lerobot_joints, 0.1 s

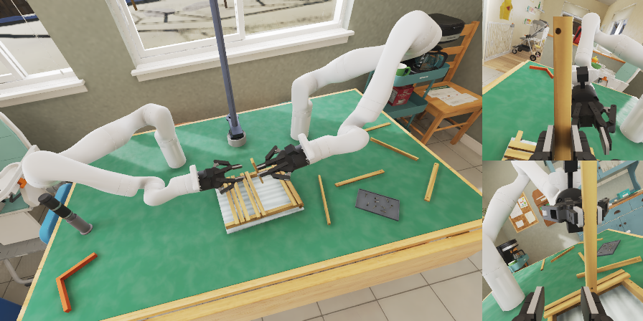R joints -41 79 -46 128 -70 41 -25, 367 -57 167, 0 100 0, 90 0 -43, 36. L joints -29 53 -42 120 -74 48 138, 431 29 226, -1 -98 -22, -94 -6 32, 15. Camera 908 -95 795, -69 8 -72, 21 97 -10
{"right_j1.pos": -41.1, "right_j2.pos": 79.3, "right_j3.pos": -45.8, "right_j4.pos": 128.0, "right_j5.pos": -69.7, "right_j6.pos": 40.7, "right_j7.pos": -24.9, "right_grip.pos": 43, "left_j1.pos": -29.1, "left_j2.pos": 52.6, "left_j3.pos": -42.4, "left_j4.pos": 119.8, "left_j5.pos": -73.7, "left_j6.pos": 47.6, "left_j7.pos": 137.9, "left_grip.pos": 17}

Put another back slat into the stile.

{"right_j1.pos": -41.0, "right_j2.pos": 79.3, "right_j3.pos": -45.7, "right_j4.pos": 127.8, "right_j5.pos": -69.4, "right_j6.pos": 41.0, "right_j7.pos": -25.2, "right_grip.pos": 43, "left_j1.pos": -31.4, "left_j2.pos": 59.6, "left_j3.pos": -44.4, "left_j4.pos": 123.8, "left_j5.pos": -78.4, "left_j6.pos": 50.9, "left_j7.pos": 144.6, "left_grip.pos": 0}
